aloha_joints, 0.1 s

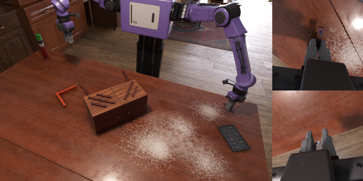R joints 170 72 13 117 -42 -101 75, 419 -380 273, 0 -1 -100, -24 -97 1, 20. L joints 121 42 -31 78 24 -41 -8, 366 640 35, 0 0 -100, 69 -73 0, 9. Torso joints 761. Base. Camera 1194 337 785, -69 -24 -69, -35 94 3
[2.118, 0.742, -0.538, 1.370, 0.422, -0.708, -0.132, 0.10, 2.962, 1.255, 0.232, 2.039, -0.729, -1.771, 1.312, 0.21, 0.761, 0.000, 0.000, 0.000]

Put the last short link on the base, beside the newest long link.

[2.241, 0.594, -0.574, 1.565, 0.421, -0.655, -0.136, 0.00, 2.962, 1.256, 0.232, 2.039, -0.729, -1.771, 1.311, 0.21, 0.761, 0.000, 0.000, 0.000]
